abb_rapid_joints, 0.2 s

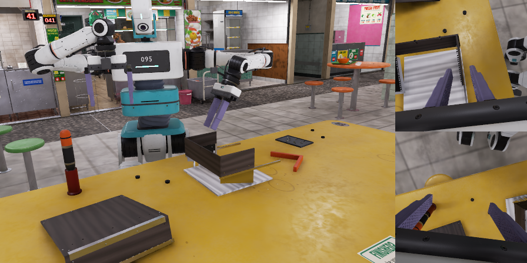R joints 96 32 -71 102 -79 110 -107, 422 -128 280, 0 0 -100, 0 100 0, 128. L joints 82 77 -82 119 -77 64 -30, 424 236 165, 19 -47 -86, -93 -38 0, 40. Torso joints 330. Base. Camera 1604 45 500, -95 11 -29, 13 99 -4
T_ROB_R: MoveAbsJ [96.4,32.4,-71.5,102.4,-79.4,110.2,-107.1], vmax, fine, tool0;
T_ROB_R: g_MoveTo 128.0;
T_ROB_L: MoveAbsJ [81.8,77.4,-82.1,118.7,-76.9,64.0,-30.1], vmax, fine, tool0;
T_ROB_L: g_MoveTo 39.6;
Set_torso [330.1];
Set_base [0.0,0.0,0.0];

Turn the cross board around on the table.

T_ROB_L: MoveAbsJ [81.6,77.1,-82.2,118.6,-77.2,63.7,-30.0], vmax, fine, tool0;
Set_base [0.0,0.1,0.0];
